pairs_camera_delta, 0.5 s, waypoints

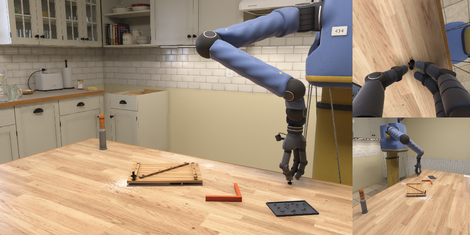R 476 234 1312, 0 98 19, 82 -11 56, 15, tips 0 -20 177, 15 18 178, -15 17 178. Base. Camera 523, 0 -98 -19

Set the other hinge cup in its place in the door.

position x=+0 y=+0 z=-1 rotation rx=+0.0 ry=+0.0 rz=+0.0 grip=-10 thumb thumb_x=+0 thumb_y=+5 thumb_z=+0 index index_x=+0 index_y=-5 index_z=+0 middle middle_x=+0 middle_y=-6 middle_z=+0
